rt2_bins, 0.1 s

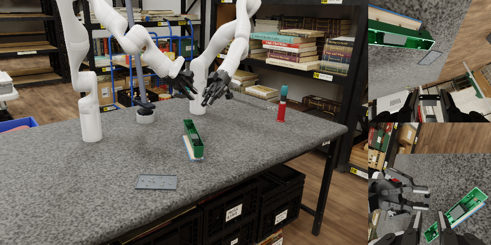R 484 -54 287, 13 71 -70, 29 -70 -66, 23. L 493 29 240, 21 -77 -61, 96 3 29, 33. Camera 1412 -773 628, -75 55 -37, 59 81 1

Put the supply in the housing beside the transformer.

0 129 130 130 123 129 127 185 129 125 130 126 130 132 187
